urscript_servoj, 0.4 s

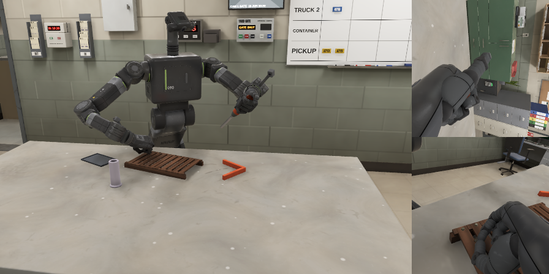R joints 37 55 -40 88 115 -89 -60, 355 -256 35, -44 20 -87, 9 98 18, 0, tips 18 39 106, 19 52 108, 6 45 63, -10 43 56, -22 42 51. L joints 76 11 -41 49 92 -36 84, 761 3 354, 23 -93 28, -80 -2 60, 0, tips 68 -94 80, 22 -38 70, 5 -32 59, -11 -31 59, -28 -41 71. Torso joints 249. Base. Camera 1906 -591 618, -88 36 -31, 38 92 -1
servoj([0.6516, 0.9577, -0.7064, 1.5329, 2.0040, -1.5609, -1.0431]) # right
rq_move(255) # right
set_thumb([0.018, 0.039, 0.106]) # right
set_index([0.019, 0.052, 0.108]) # right
set_middle([0.006, 0.045, 0.063]) # right
set_ring([-0.010, 0.043, 0.056]) # right
set_little([-0.022, 0.042, 0.051]) # right
servoj([1.3200, 0.1934, -0.7131, 0.8465, 1.6100, -0.6242, 1.4731]) # left
rq_move(255) # left
set_thumb([0.068, -0.094, 0.080]) # left
set_index([0.022, -0.038, 0.070]) # left
set_middle([0.005, -0.032, 0.059]) # left
set_ring([-0.011, -0.031, 0.059]) # left
set_little([-0.028, -0.041, 0.071]) # left
set_torso([0.249])
set_base([0.000, 0.000, 0.0000])

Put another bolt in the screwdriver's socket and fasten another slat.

servoj([0.7276, 0.8330, -0.7318, 1.3830, 2.0565, -1.5592, -0.7784]) # right
set_thumb([0.018, 0.043, 0.104]) # right
set_index([0.020, 0.048, 0.105]) # right
set_ring([-0.011, 0.043, 0.056]) # right
set_little([-0.021, 0.042, 0.051]) # right
servoj([1.3231, 0.1945, -0.7169, 0.8477, 1.6066, -0.6269, 1.4809]) # left
set_thumb([0.065, -0.095, 0.080]) # left
set_index([0.023, -0.041, 0.064]) # left
set_middle([0.005, -0.035, 0.055]) # left
set_ring([-0.011, -0.033, 0.055]) # left
set_little([-0.028, -0.041, 0.069]) # left
set_base([0.000, 0.000, 0.0003])
